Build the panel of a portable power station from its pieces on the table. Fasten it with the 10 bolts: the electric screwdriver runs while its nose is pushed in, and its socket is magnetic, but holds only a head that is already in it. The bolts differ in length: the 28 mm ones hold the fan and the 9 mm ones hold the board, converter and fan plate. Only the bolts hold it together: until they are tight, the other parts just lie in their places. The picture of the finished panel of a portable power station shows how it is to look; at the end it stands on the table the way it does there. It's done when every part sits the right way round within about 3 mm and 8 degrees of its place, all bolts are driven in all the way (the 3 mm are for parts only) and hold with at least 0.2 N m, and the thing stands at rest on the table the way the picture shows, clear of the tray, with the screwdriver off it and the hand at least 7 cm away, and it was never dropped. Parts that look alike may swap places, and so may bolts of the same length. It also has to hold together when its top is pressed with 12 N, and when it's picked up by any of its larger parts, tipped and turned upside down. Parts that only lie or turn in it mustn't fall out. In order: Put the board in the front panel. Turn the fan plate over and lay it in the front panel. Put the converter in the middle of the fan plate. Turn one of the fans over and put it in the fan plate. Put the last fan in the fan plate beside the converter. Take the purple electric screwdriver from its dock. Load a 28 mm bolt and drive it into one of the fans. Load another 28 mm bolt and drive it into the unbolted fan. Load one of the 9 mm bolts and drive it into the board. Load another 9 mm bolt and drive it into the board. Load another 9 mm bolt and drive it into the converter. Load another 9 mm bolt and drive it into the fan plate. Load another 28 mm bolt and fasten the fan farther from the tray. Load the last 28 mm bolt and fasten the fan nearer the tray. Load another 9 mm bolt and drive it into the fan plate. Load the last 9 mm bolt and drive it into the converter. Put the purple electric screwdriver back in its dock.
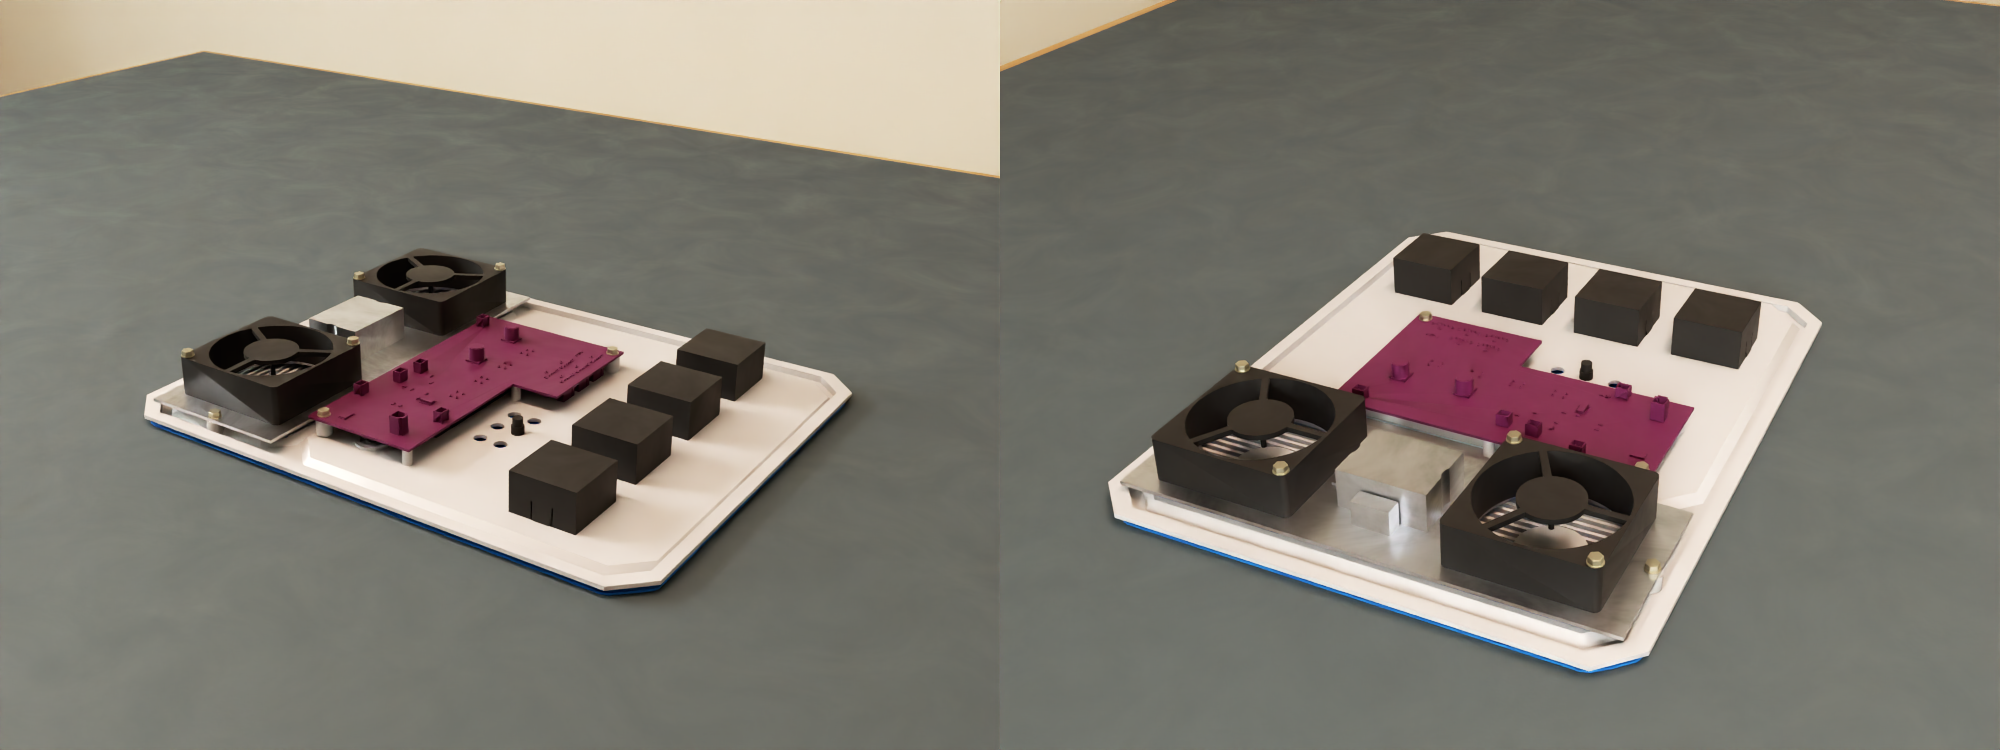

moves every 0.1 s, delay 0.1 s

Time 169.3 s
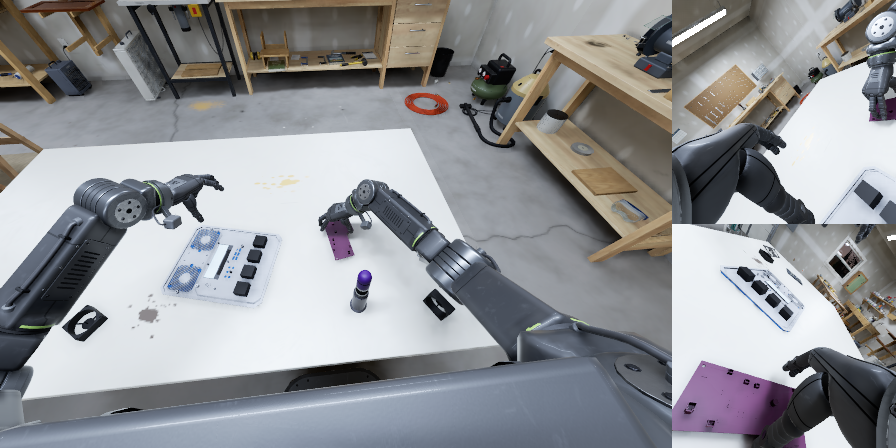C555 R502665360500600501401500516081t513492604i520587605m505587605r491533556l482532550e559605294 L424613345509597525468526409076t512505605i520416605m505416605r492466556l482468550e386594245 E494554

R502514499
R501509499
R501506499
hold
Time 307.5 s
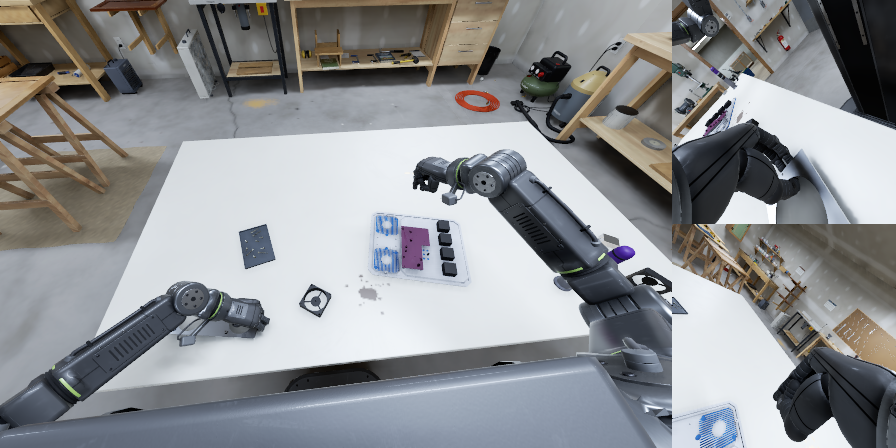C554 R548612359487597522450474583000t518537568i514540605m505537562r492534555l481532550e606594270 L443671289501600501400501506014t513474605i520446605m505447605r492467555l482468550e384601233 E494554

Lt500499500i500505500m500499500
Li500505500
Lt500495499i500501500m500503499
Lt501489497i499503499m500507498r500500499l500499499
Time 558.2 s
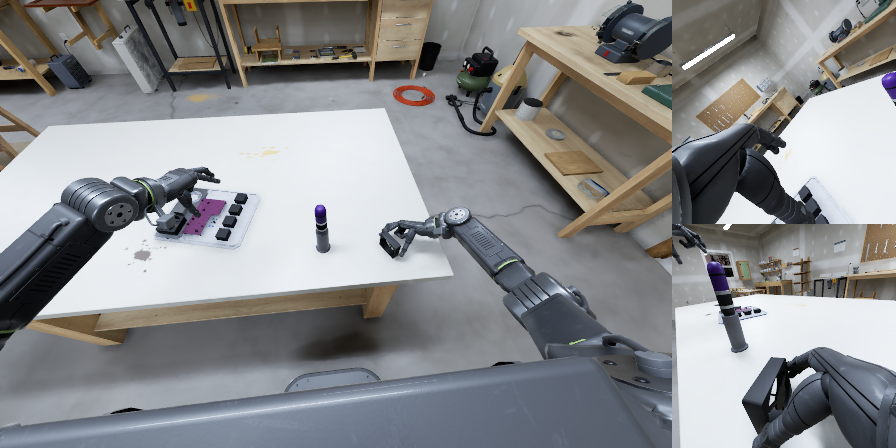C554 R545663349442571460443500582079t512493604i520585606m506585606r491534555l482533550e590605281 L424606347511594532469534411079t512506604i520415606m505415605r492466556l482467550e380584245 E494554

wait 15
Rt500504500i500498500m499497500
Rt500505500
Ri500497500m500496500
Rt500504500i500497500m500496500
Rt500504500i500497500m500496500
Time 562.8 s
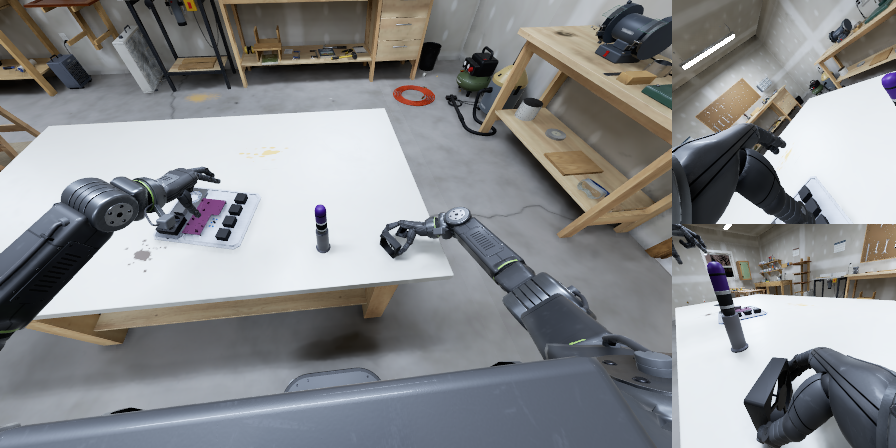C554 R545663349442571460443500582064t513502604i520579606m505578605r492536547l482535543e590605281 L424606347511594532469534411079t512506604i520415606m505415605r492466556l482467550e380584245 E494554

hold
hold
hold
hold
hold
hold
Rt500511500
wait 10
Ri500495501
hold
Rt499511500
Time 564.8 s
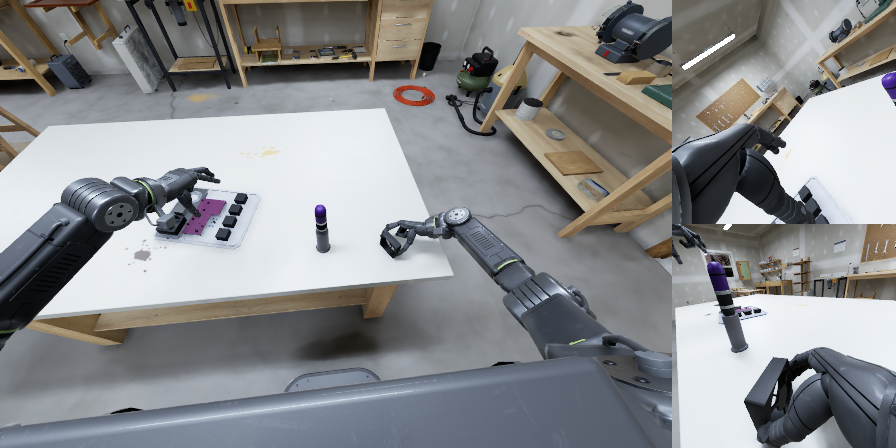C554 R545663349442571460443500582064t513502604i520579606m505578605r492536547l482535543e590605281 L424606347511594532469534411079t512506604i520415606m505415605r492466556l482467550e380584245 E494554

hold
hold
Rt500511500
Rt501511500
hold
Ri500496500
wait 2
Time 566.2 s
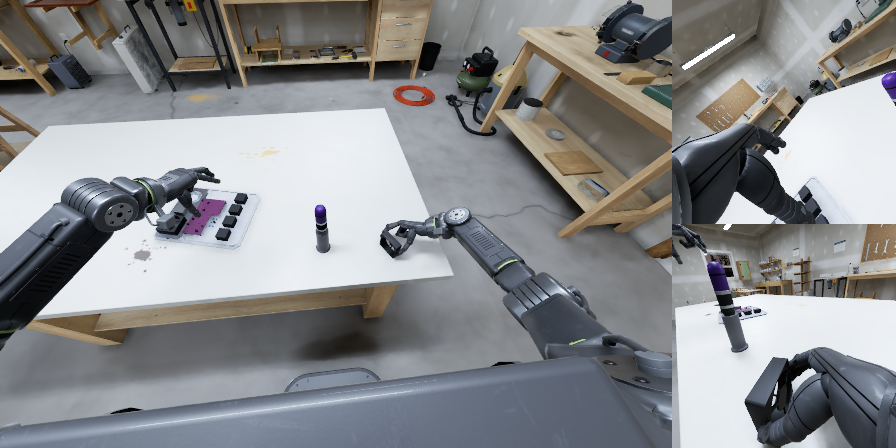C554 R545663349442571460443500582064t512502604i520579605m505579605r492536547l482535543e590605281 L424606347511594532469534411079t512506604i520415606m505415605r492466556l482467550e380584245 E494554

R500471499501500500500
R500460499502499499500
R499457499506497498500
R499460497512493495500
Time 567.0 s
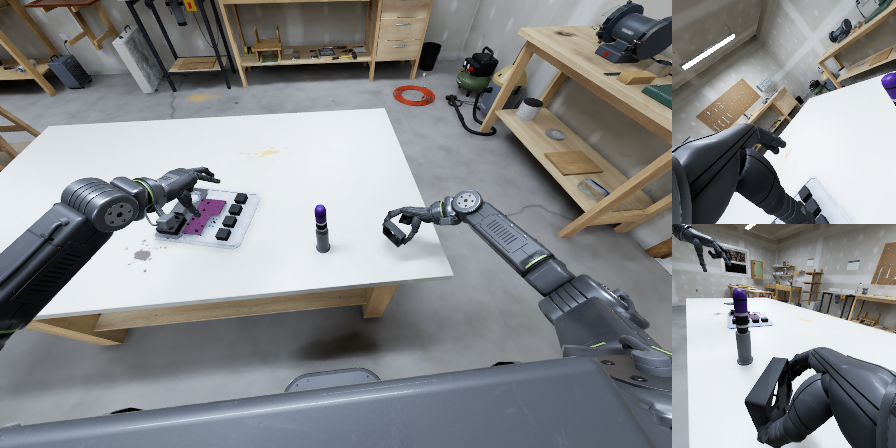C554 R545647349451581468435491576064t512502604i520579605m505579605r492536547l482535543e601598277 L424606347511594532469534411079t512506604i520415606m505415605r492466556l482467550e380584245 E494554

R498499497520488491500
R498501497520488491500
R498501496520488491500
R498501496520489491500
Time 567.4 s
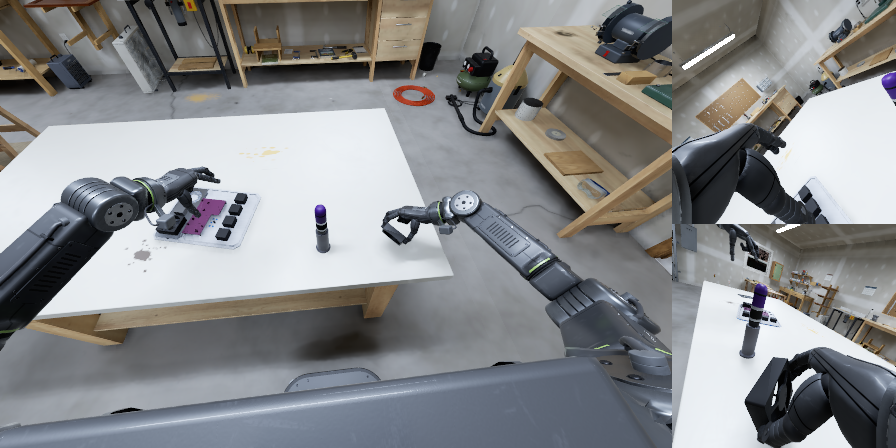C554 R545647349463591481425483564064t512502604i520579605m505579605r492536547l482535543e603598275 L424606347511594532469534411079t512506604i520415606m505415605r492466556l482467550e380584245 E494554

R498501496520489491500t501511500
R497502496520489491500
R497502496520488491500
R497501496521488491500
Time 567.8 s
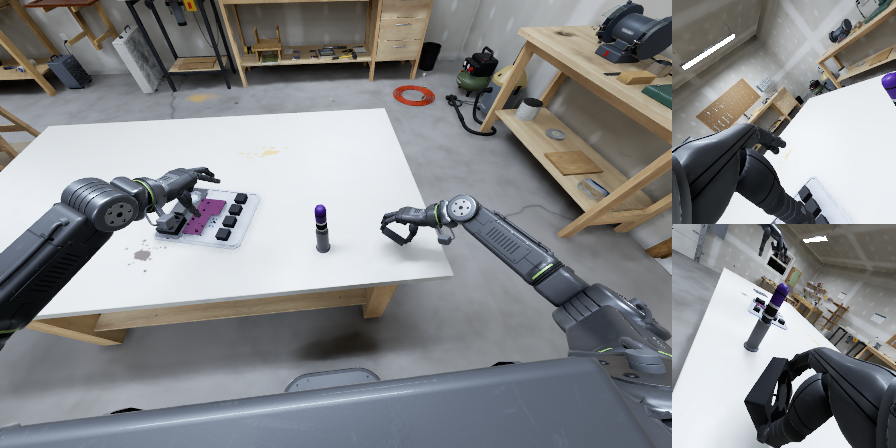C554 R544648348473596498417478551064t513502604i520579605m505579605r492536547l482535543e604598273 L424606347511594532469534411079t512506604i520415606m505415605r492466556l482467550e380584245 E494554

R498502496521489491500e506497494
R498502496521489491500
R498502496520489491500
R498502495520489491500
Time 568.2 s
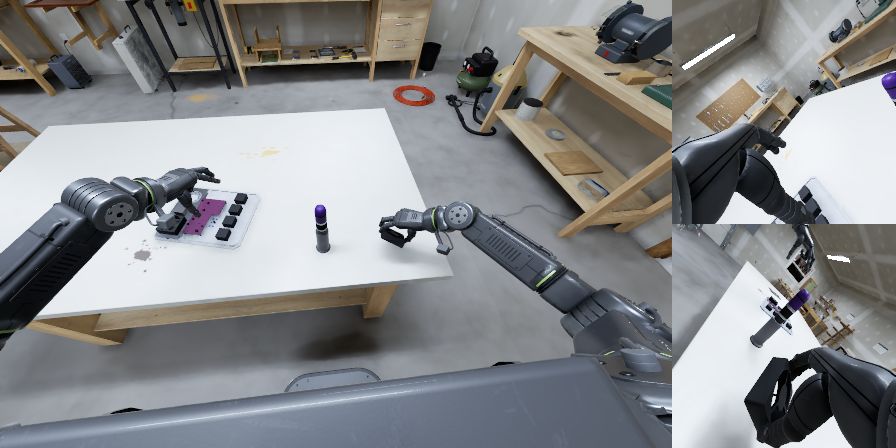C554 R544649348482597517409477535064t513502604i520579605m505579605r492536547l482535543e606597270 L424606347511594532469534411079t512506604i520415606m505415605r492466556l482467550e380584245 E494554

R499502496520489491500
R498502496520488491500
R498503496520488491500
R498503496520488491500
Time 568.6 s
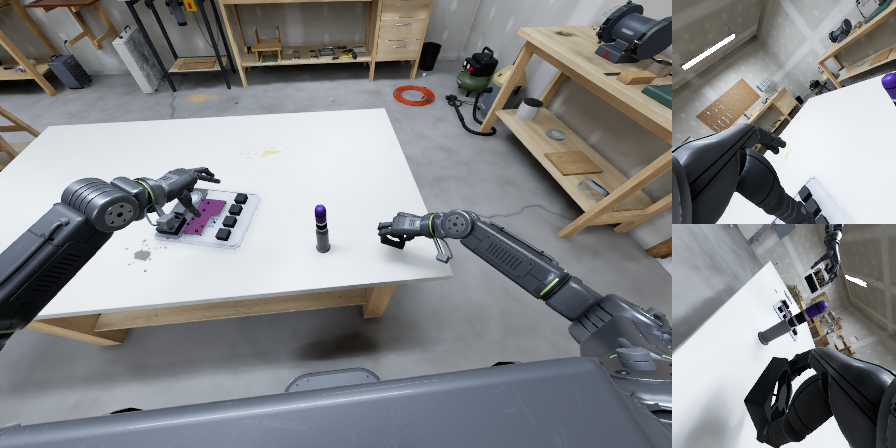C554 R543650348488593535404481519064t513502604i520579605m505579605r492536547l482535543e608597268 L424606347511594532469534411079t512506604i520415606m505415605r492466556l482467550e380584245 E494554

R498503496520489491500
R499503496520489491500
R499504496521489491500t500510500
R499507496520489491500
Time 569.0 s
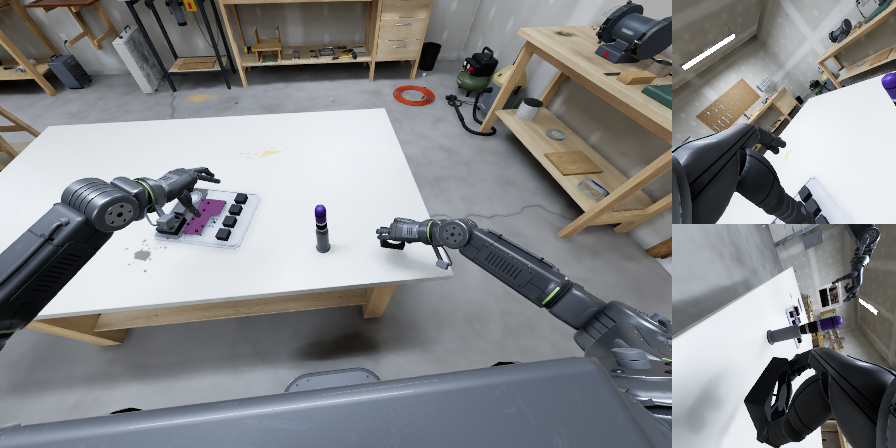C554 R543650348492584553401488504064t513502604i520579605m505579605r492536547l482535543e609597266 L424606347511594532469534411079t512506604i520415606m505415605r492466556l482467550e380584245 E494554

R500515496519490491500
R500523497516491492500
R500529497512494495500
R500529498507496497500t499511500
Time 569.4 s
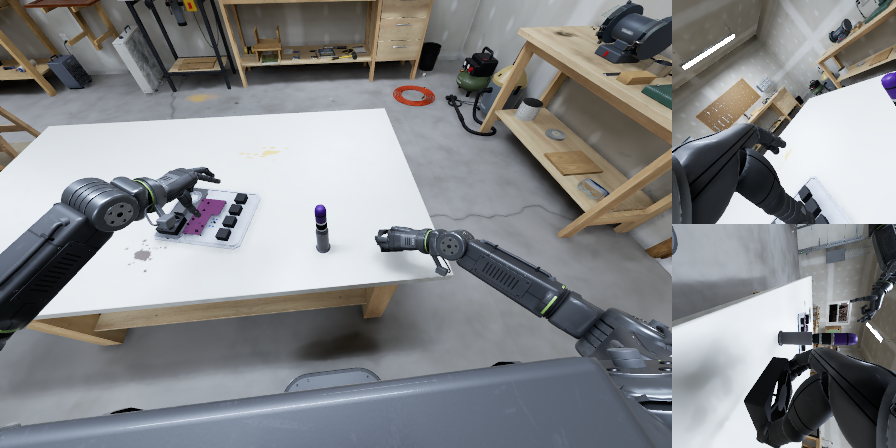C554 R543655347492573567400497492064t513502604i520579605m505578605r492536547l482535543e609598263 L424606347511594532469534411079t512506604i520415606m505415605r492466556l482467550e380584245 E494554

R500525498
R500519499
R500512499
hold
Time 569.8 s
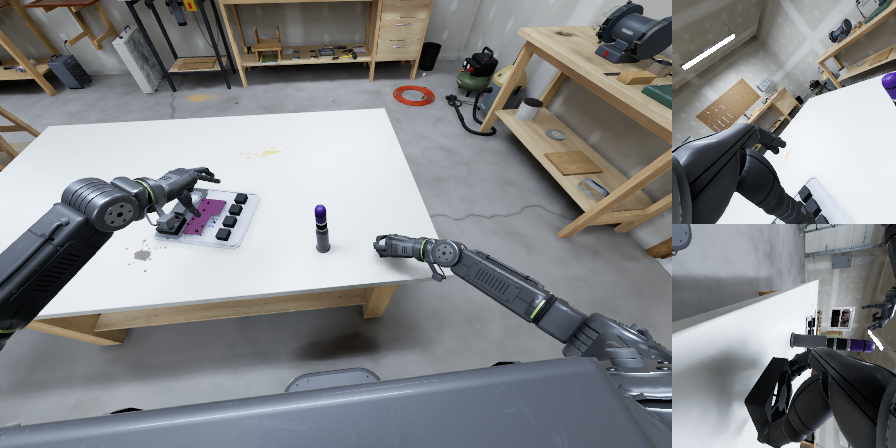C554 R543663347492571570401499489064t512502604i520579605m505579605r492536547l482535543e606602262 L424606347511594532469534411079t512506604i520415606m505415605r492466556l482467550e380584245 E494554

Rt500510500
R500500499
hold
Rt501511500
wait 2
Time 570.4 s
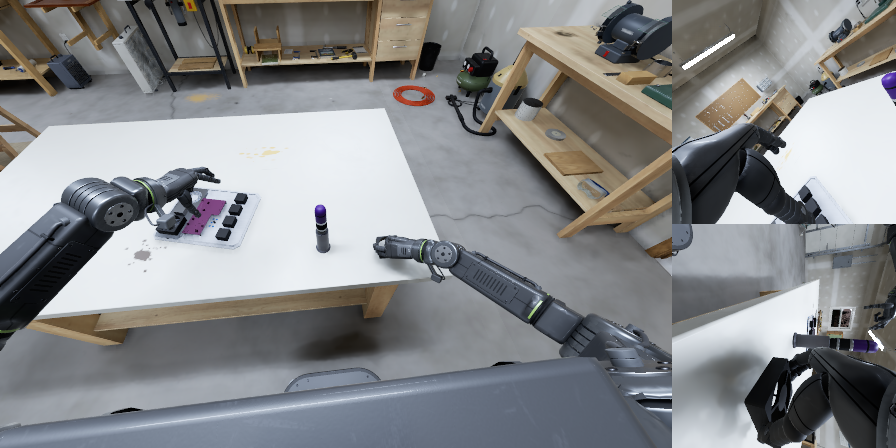C554 R543664347492571570401499489064t512502604i520579605m505578605r492536547l482535543e605603262 L424606347511594532469534411079t512506604i520415606m505415605r492466556l482467550e380584245 E494554

hold
hold
hold
hold
hold
hold
hold
Rt500510500
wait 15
R500502499499500499500t499511500
R500504500498499499500
R500506500497499499500
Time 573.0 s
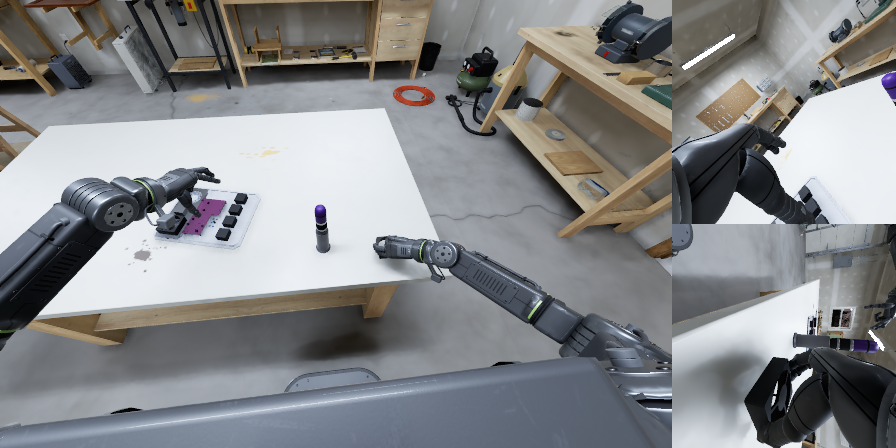C554 R543664347492571570401500489064t513502604i520579605m505578605r492536547l482535543e605603262 L424606347511594532469534411079t512506604i520415606m505415605r492466556l482467550e380584245 E494554

R500507500496499499500
Rt500510500
R501503500
Rt501510500
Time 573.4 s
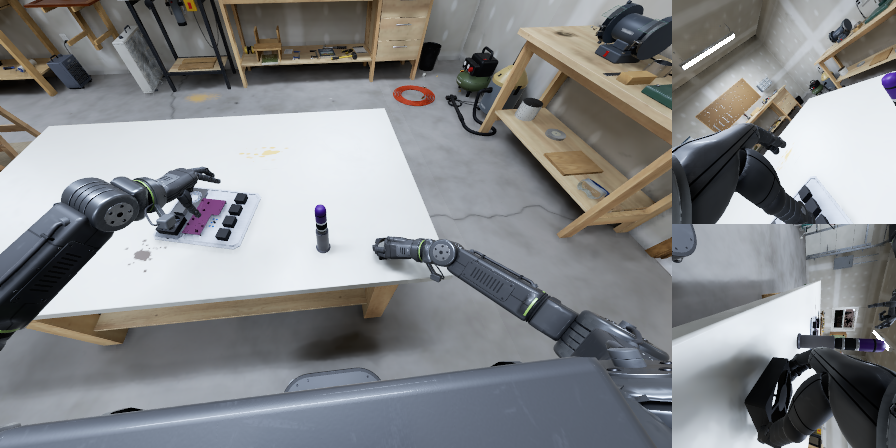C554 R543666347492573567401500489064t512502604i520579605m505579605r492536547l482535543e604603264 L424606347511594532469534411079t512506604i520415606m505415605r492466556l482467550e380584245 E494554

hold
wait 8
R500500499
R500501499
R500502499
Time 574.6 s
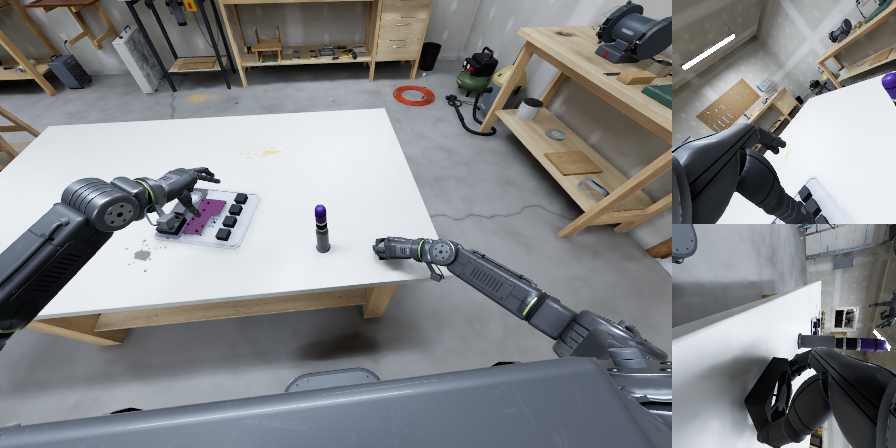C554 R543666347492574567401500488064t513502604i520579605m505578605r492536547l482535543e604603264 L424606347511594532469534411079t512506604i520415606m505415605r492466556l482467550e380584245 E494554

R500502499
R500502499
R500502499
R500503499
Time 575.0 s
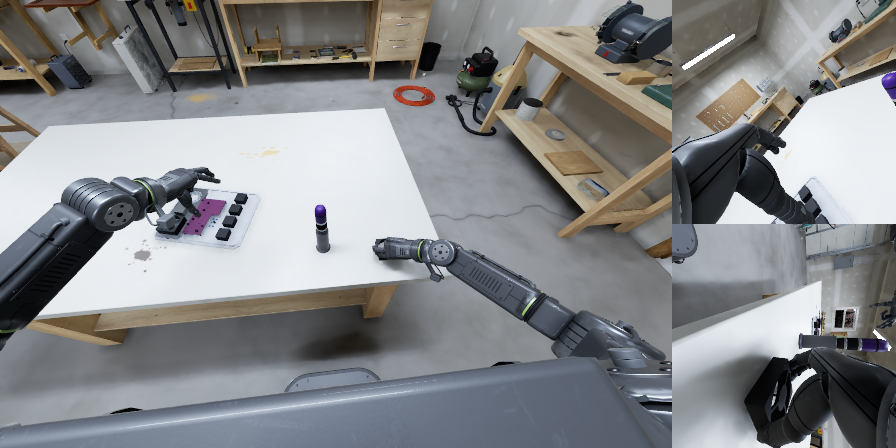C554 R543667347492574567401500488064t513502604i520579605m505578605r492536547l482535543e603604264 L424606347511594532469534411079t512506604i520415606m505415605r492466556l482467550e380584245 E494554

R500503499
hold
R500499499
hold
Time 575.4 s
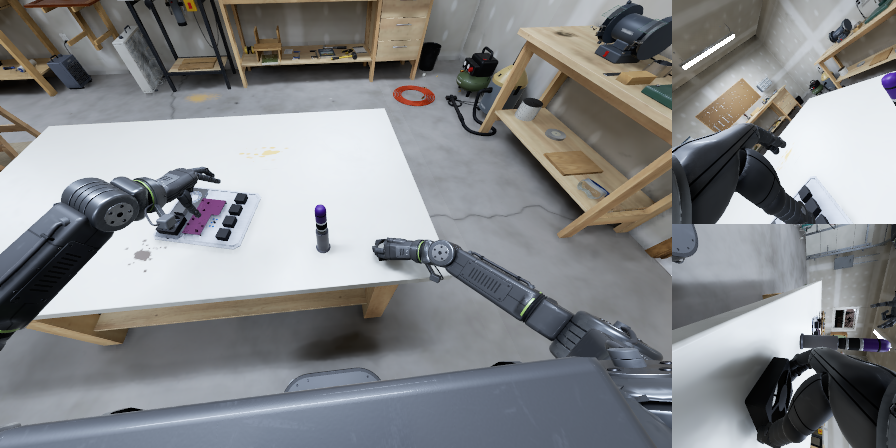C554 R543668347492574567401500489064t512502604i520579605m505578605r492536547l482535543e603604264 L424606347511594532469534411079t512506604i520415606m505415605r492466556l482467550e380584245 E494554

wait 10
Rt500508500m500496500
Rt500503500i500499500m500498500
Rt500499500i500501500m500501500
Rt500499500i500502500
Rt500498500i500502500m500502500
Rt500498500i500503500m500503500
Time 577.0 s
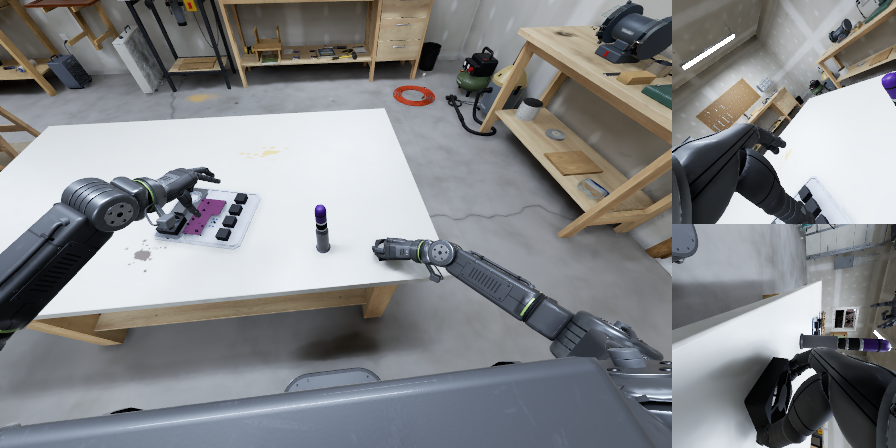C554 R543668347492574567401500488067t513500604i520581605m505580605r492536547l482535543e603604264 L424606347511594532469534411079t512506604i520415606m505415605r492466556l482467550e380584245 E494554

Rt500498500i500501500
Rt500497500i500499500m500501500r500500501l500500501
Rt500497500i499500500m500501500r500499504l500499503
Ri500501500r500497504l500498506
Rr500498505
Rr500500503l500500503
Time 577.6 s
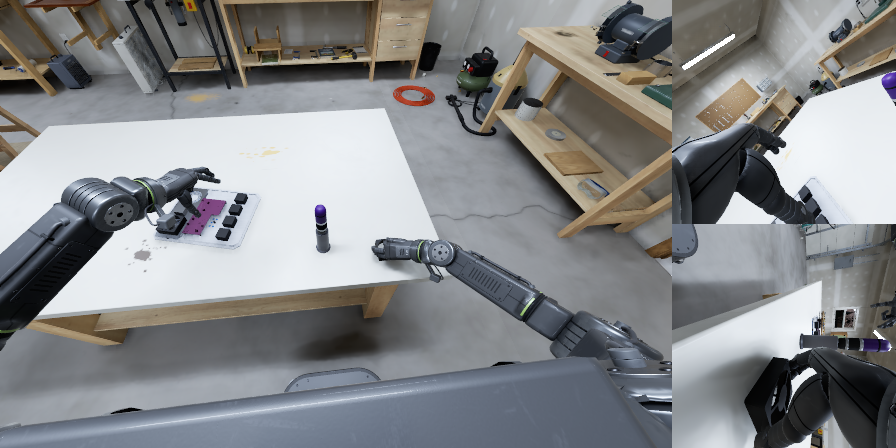C554 R543668347492574567401500488073t512496604i520582605m505582605r492535550l482534545e603604264 L424606347511594532469534411079t512506604i520415606m505415605r492466556l482467550e380584245 E494554

Rt500498501i500502500m500502500r500500503l500500501
Rt500498500m500503500l500500501
Ri500502500r500499503l500500502
Rt500499500
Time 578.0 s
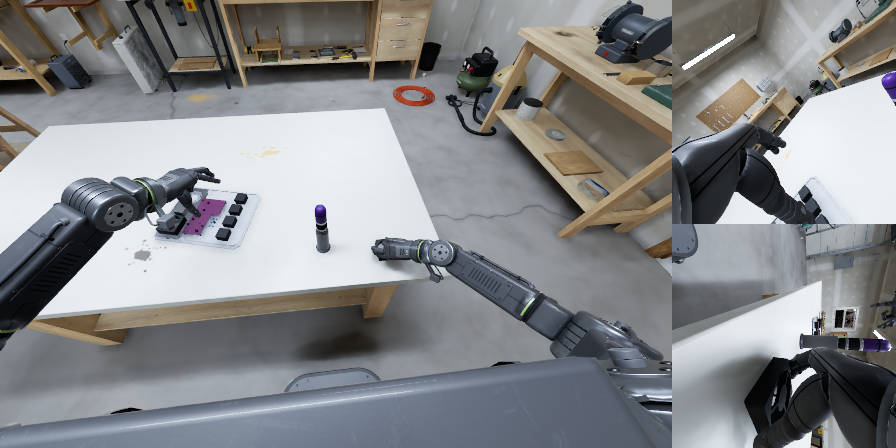C554 R543668347492574567401500488078t512494604i520585605m505585605r492534554l482533549e603604264 L424606347511594532469534411079t512506604i520415606m505415605r492466556l482467550e380584245 E494554

R500499499
R500495495
R501489491
R502480486
R502472484
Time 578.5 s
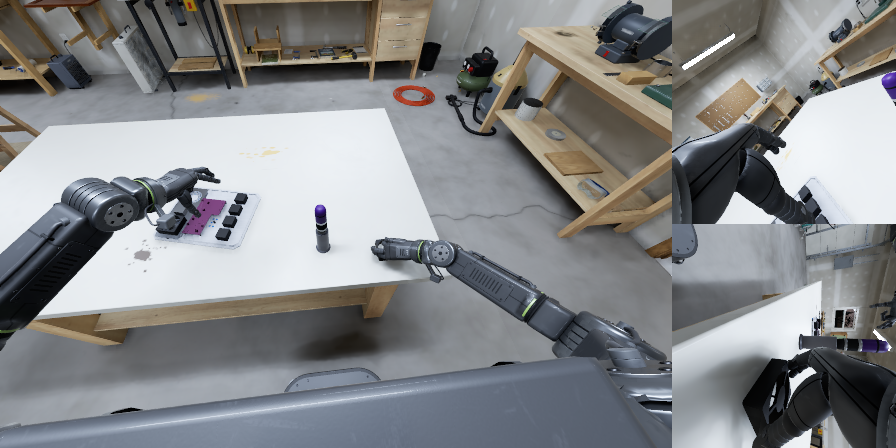C554 R543667346492574567401500489080t512493604i520585605m505585605r492533556l482533550e604604263 L424606347511594532469534411079t512506604i520415606m505415605r492466556l482467550e380584245 E494554

R502463483
R502458484
R501459486
R501463488
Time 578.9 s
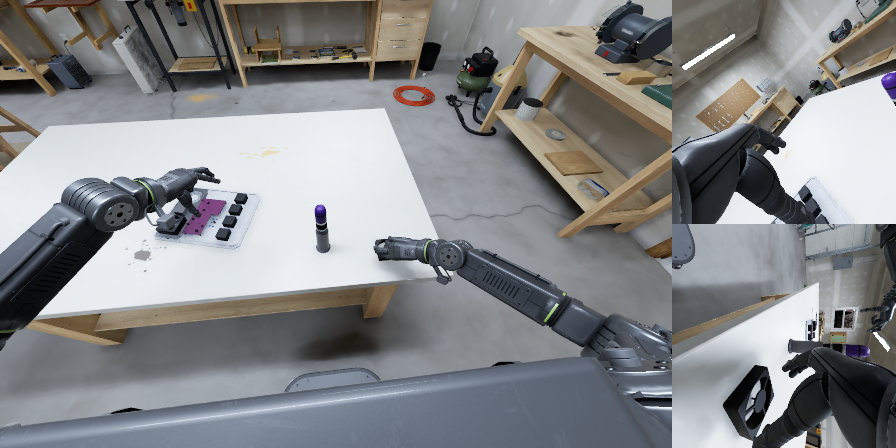C554 R543657342493574567401501489080t512493604i520585605m505585605r492533556l482533550e610597261 L424606347511594532469534411079t512506604i520415606m505415605r492466556l482467550e380584245 E494554

R500471491
R500477493
R500485495
hold
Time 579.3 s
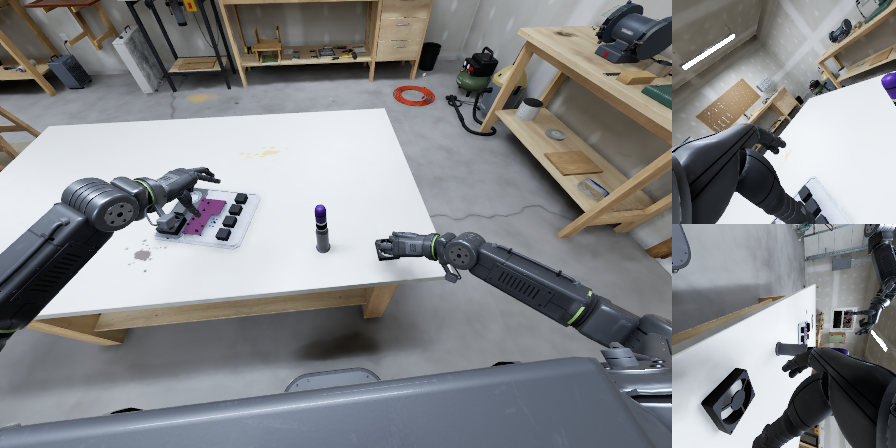C554 R544647339493574567401500489080t512493604i520585605m505585605r492533556l482533550e615592259 L424606347511594532469534411079t512506604i520415606m505415605r492466556l482467550e380584245 E494554

hold
hold
hold
hold
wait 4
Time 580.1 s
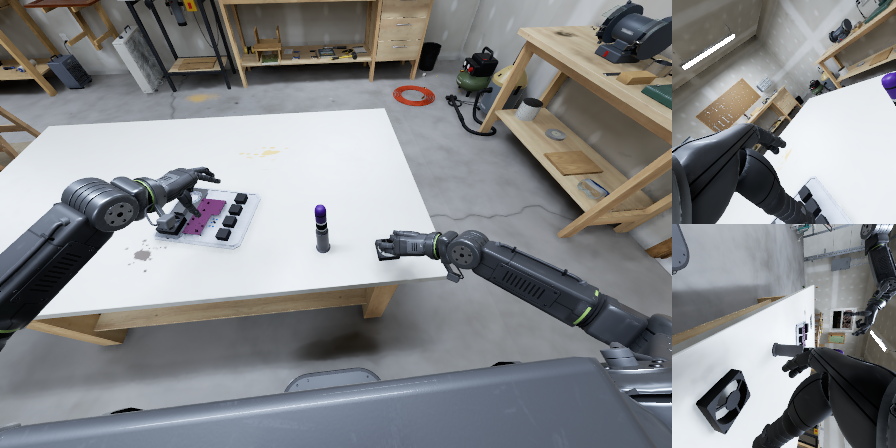C554 R543645338492574567401500488080t512493604i520585605m505585605r492533556l482533550e616591259 L424606347511594532469534411079t512506604i520415606m505415605r492466556l482467550e380584245 E494554

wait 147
B500496496
B499486484
B498473468
B497460453
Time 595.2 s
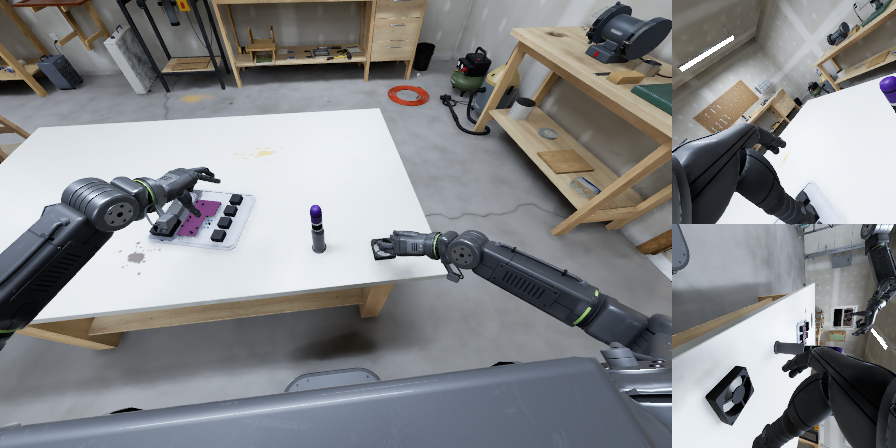C554 R547645338494574567401501490080t512493604i520585605m505585605r492533556l482533550e618591259 L427606348512594532468535412079t512506604i520415606m505415605r492466556l482467550e382584245 E494554

B496449441
B495441432
B494437427
B494437427
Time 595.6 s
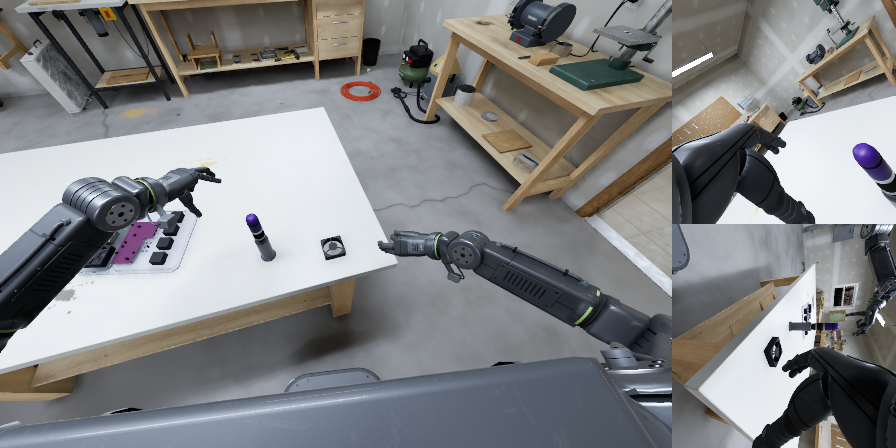C554 R551645338494574567400500491080t512493604i520585605m505585605r492533556l482533550e617590259 L431606351512594532466534412079t512506604i520415606m505415605r492466556l482467550e381584246 E494554

B494441432
B495449440
B496459451
B498471465
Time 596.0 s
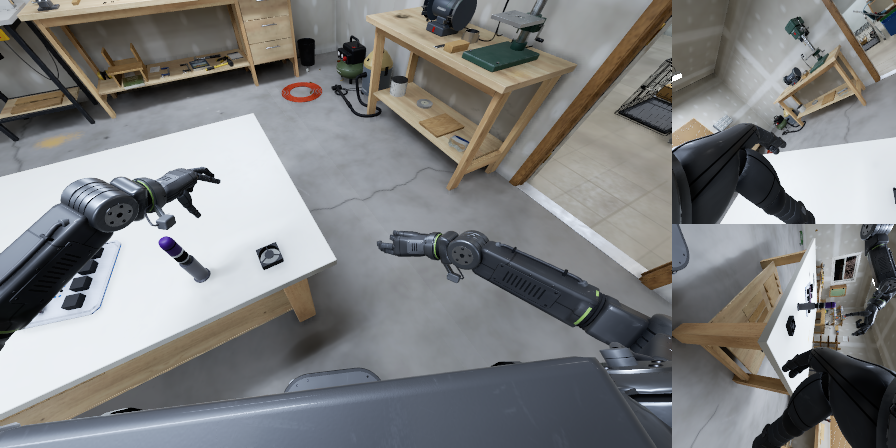C554 R544649336493574567401500490080t512493604i520585605m505585605r492533556l482533550e611595257 L424610346511594532468534412079t512506604i520415606m505415605r492466556l482467550e376588242 E494554

B499485482
hold
hold
hold
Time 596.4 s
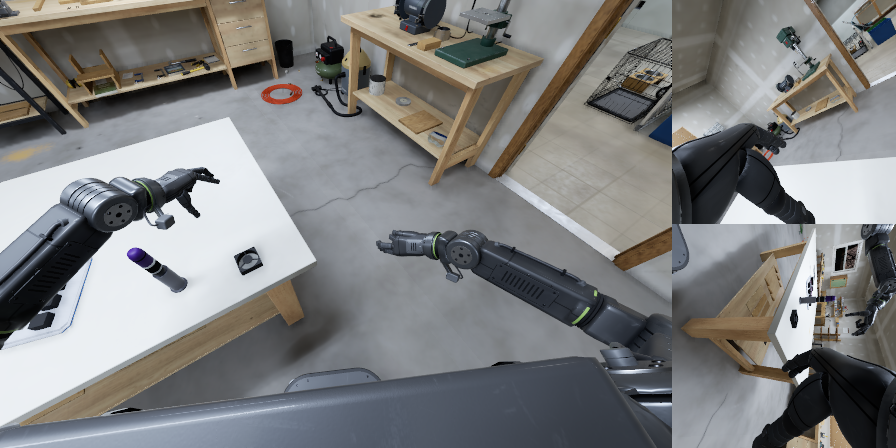C554 R540644338492574567401500488080t512493604i520585605m505585605r492533556l482533550e612590259 L420604347511594532469534411079t512506604i520415606m505415605r492466556l482467550e377582244 E494554

hold
hold
hold
hold
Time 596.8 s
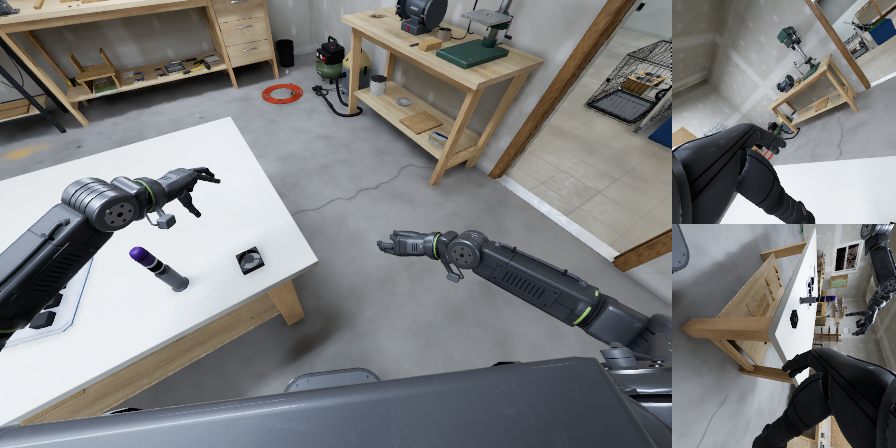C554 R542644338492574567401500488080t512493604i520585605m505585605r492533556l482533550e614590259 L422605346511594532470534411079t512506604i520415606m505415605r492466556l482467550e379583244 E494554

hold
hold
hold
hold
hold
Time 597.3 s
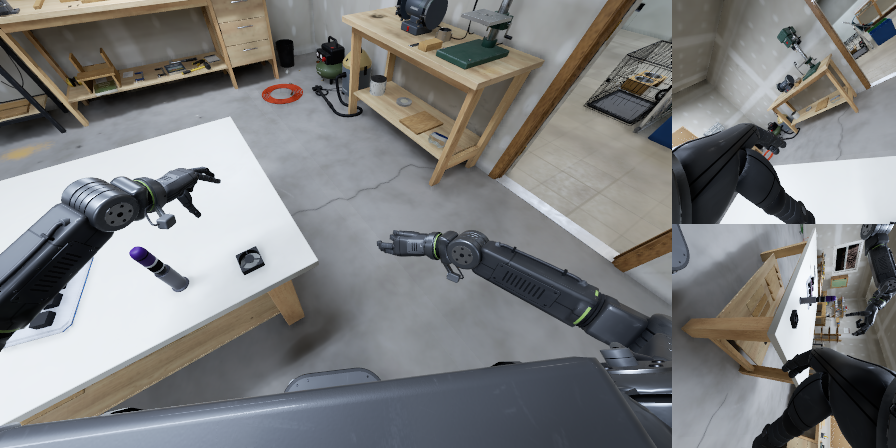C554 R542644338492574567401500488080t512493604i520585605m505585605r492533556l482533550e614590259 L422605346511594532470534411079t512506604i520415606m505415605r492466556l482467550e379583244 E494554

hold
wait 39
R500494499 L501503498499502501500
R501482500500501500500 L503512497498505502500
R501470502498503502500 L505522495496509503500
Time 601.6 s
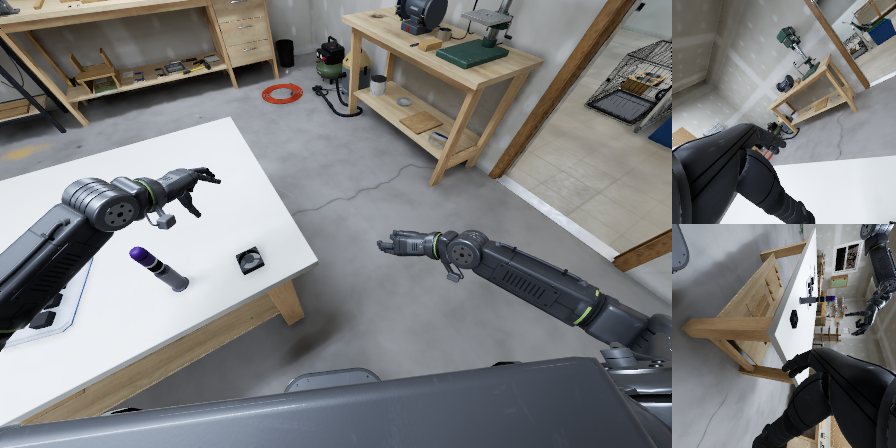C554 R542644338492574567401500488080t512493604i520585605m505585605r492533556l482533550e614590259 L422606346511594532469534411079t512506604i520415606m505415605r492466556l482467550e379583244 E494554

R502461506495508505500 L507533493495513504500
R503460509493512507500 L508539492494517505500
R505466512491516509500 L509545491493519506500
R505473514490518510500 L510547491492520506500
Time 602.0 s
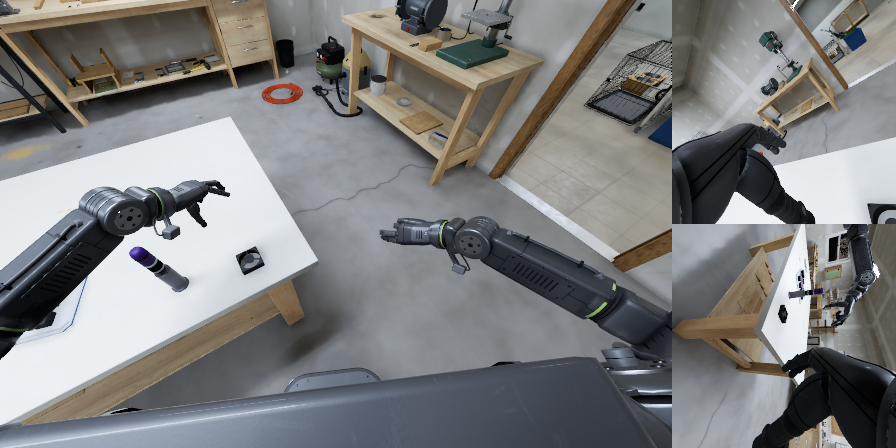C554 R542633340494577564400495496080t512493604i520585605m505585605r492533556l482533550e616587259 L424616344511596525455527415079t512506604i520415606m505415605r492466556l482467550e379584244 E494554

R506479514490519511500 L511548491492520507500
R506482514489519512500 L511548491491520507500
R506483514489519512500 L511549490491520507500
R506483515489519511500 L511548490492520506500
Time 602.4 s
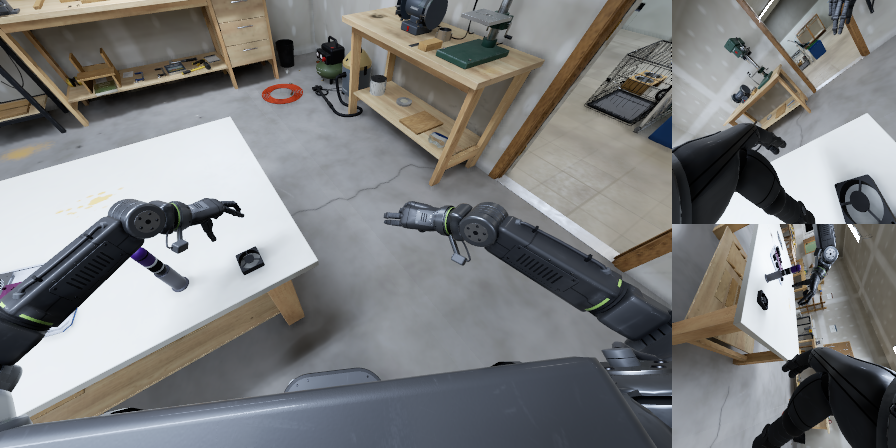C554 R544627344496583555403485517080t512493604i520585605m505585605r492533556l482533550e616587260 L427631341508599515437517424079t512506604i520415606m505415605r492466556l482467550e382587248 E494554

R506483515490519511500 L510547490492520506500
R506483514490519511500 L509543490493518506500
R507483514490519511500 L508537491494516505500
R507483515489519511500 L507529493495513504500
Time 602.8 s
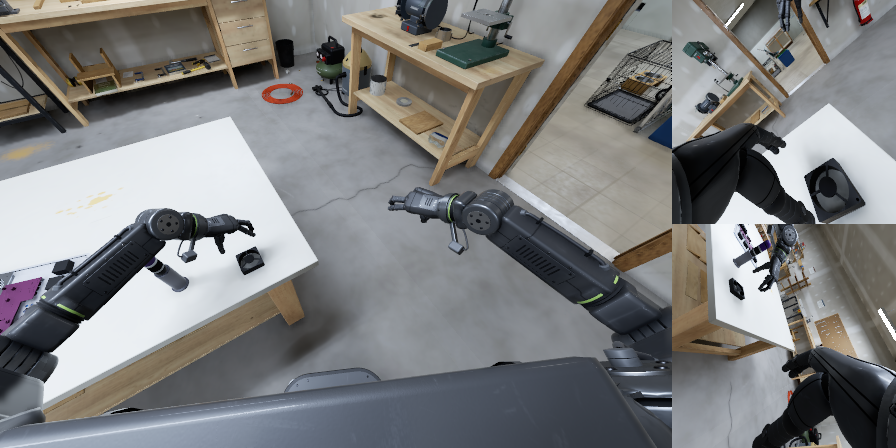C554 R546622348497589546410477538080t512493604i520585605m505585605r492533556l482533550e614589261 L430645338504600505422506438079t512506604i520415606m505415605r492466556l482467550e386592252 E494554

R506484515489519511500 L506522495496510503500
R506484515489519511500 L504516496497507503500
R506484514489519511500
R507483514490519511500
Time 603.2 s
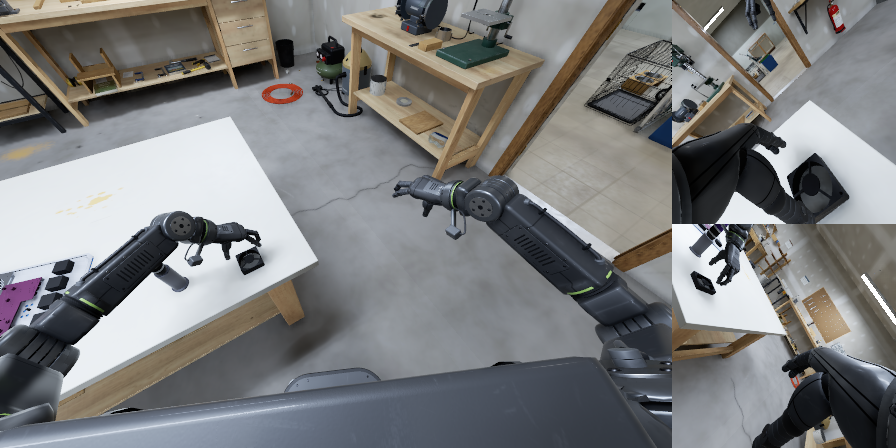C554 R548617353494593536423473558080t512493604i520585605m505585605r492533556l482533550e611592264 L431652336501600500415501447079t512506604i520415606m505415605r492466556l482467550e390595255 E494554

R506483514490519511500
R506485513491518510500
R506487512492515508500
R505489509493512507500
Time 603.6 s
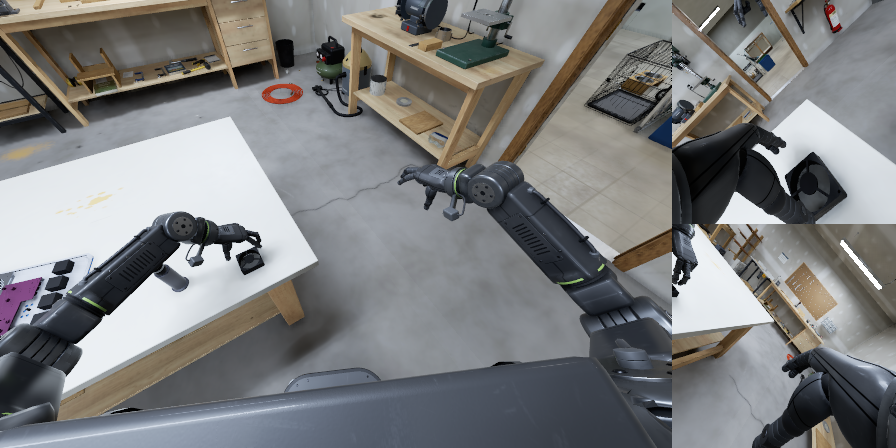C554 R550613357489596527439472575080t512493604i520585605m505585605r492533556l482533550e608594267 L431653336500600500415500448079t512506604i520415606m505415605r492466556l482467550e390595256 E494554

R504491506495509505500
R502494504496507504500
R501496502
hold
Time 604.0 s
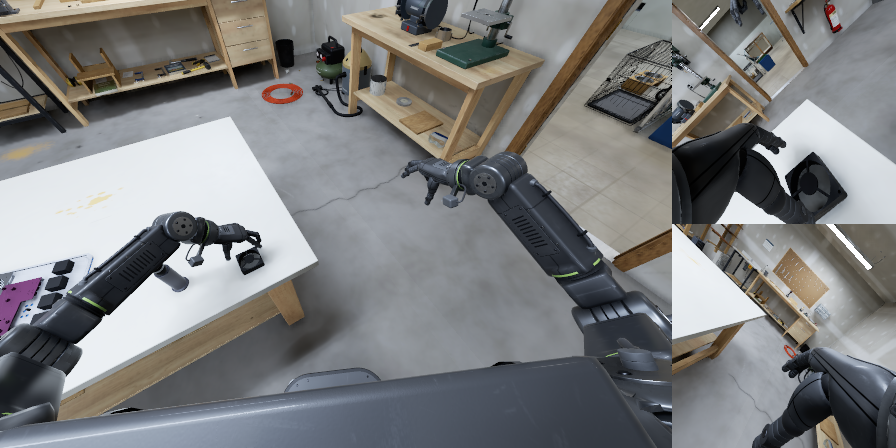C554 R551610359486597522449474582080t512493604i520585605m505585605r492533556l482533550e607594269 L431653336500600500415500448079t512506604i520415606m505415605r492466556l482467550e390595256 E494554

hold
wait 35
L500500499
L500508499
L500520500
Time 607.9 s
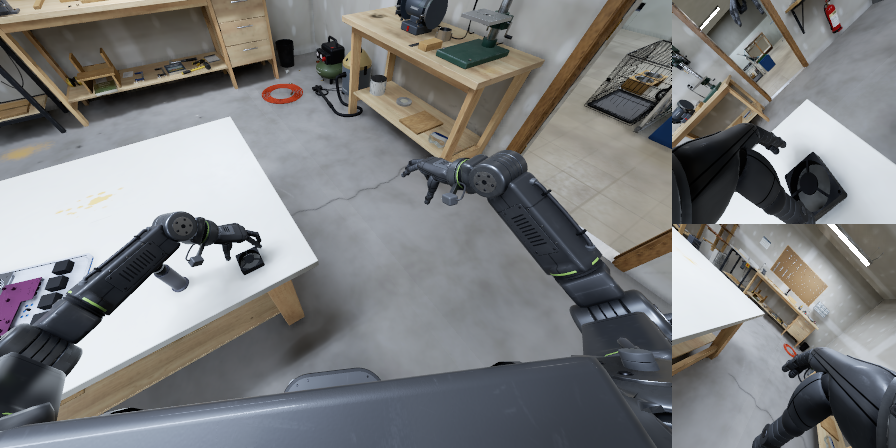C554 R551610359486597522450474582080t512493604i520585605m505585605r492533556l482533550e606595270 L431653336500600500415500447079t512506604i520415606m505415605r492466556l482467550e390595256 E494554

L500529500499501500500
L500533500
L499528499
L500520499
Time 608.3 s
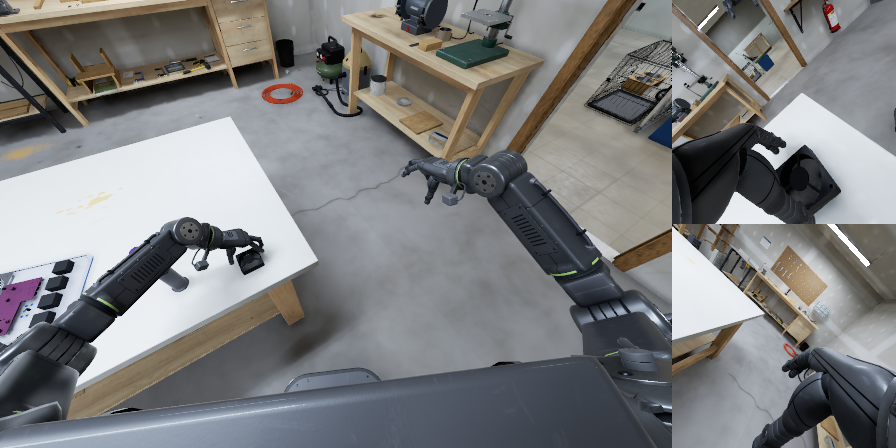C554 R551610359486597522450474582080t512493604i520585605m505585605r492533556l482533550e606595270 L431661337501600499414500448079t512506604i520415606m505415605r492466556l482467550e393598257 E494554

L500513499
L500509499
L499506499
hold
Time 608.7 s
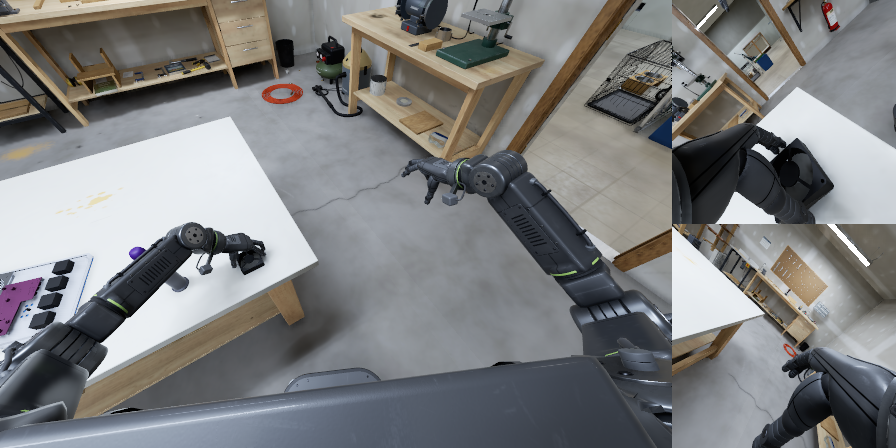C554 R551610359486597522450474582080t512493604i520585605m505585605r492533556l482533550e606594270 L431666336500600499414500448079t512506604i520415606m505415605r492466556l482467550e396600258 E494554

L500501499
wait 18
Lt500496500m500502500
Lt500494500i500503500m500505500
hold
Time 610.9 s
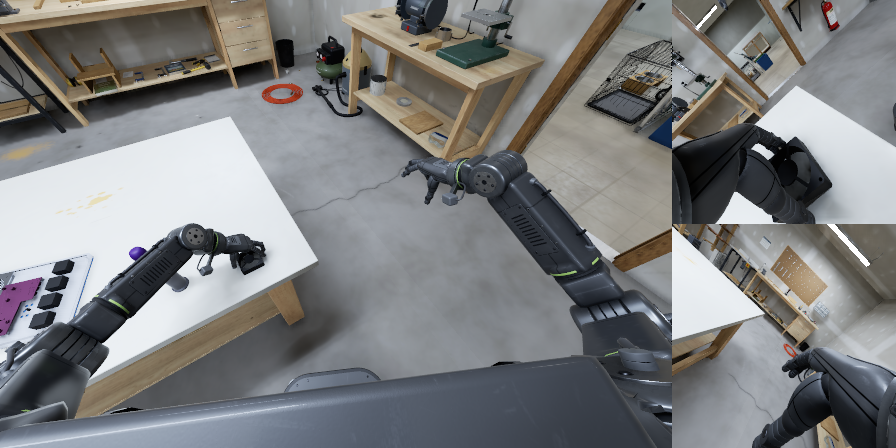C554 R551610359486597522450474582080t512493604i520585605m505585605r492533556l482533550e606595270 L431667336500600499414500448078t512506604i520415606m505415605r492466556l482467550e396600258 E494554

Lt500495500m500505500
Lt500494500i500503499m500505500
Lt500494500i500503500m500505500
Lt500499500i500504500m501500500
Li500505500
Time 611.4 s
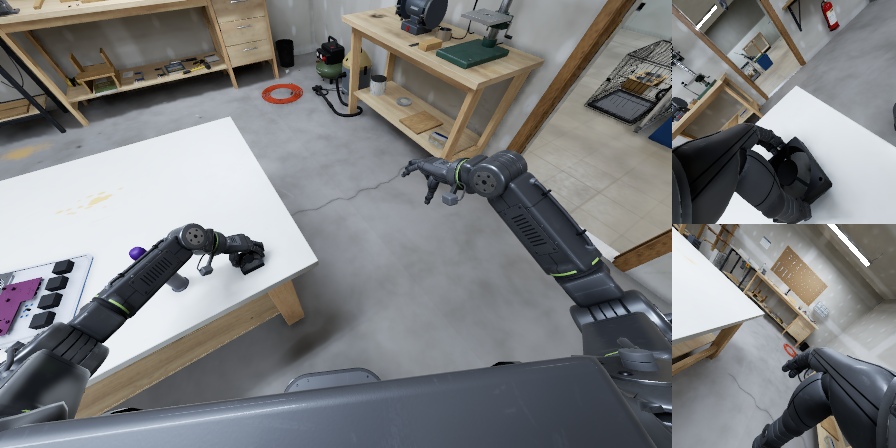C554 R551610359486597522450474582080t512493604i520585605m505585605r492533556l482533550e606595270 L431667336500600499414500448065t513498604i520420605m505421605r492466556l482467550e396600258 E494554

Lt500494500i500502500m500502500
Lt500488501i500503501m500505500r500500498l500500498
Lt501485501i499503501m499506500l501500498
Li499505501r500500497
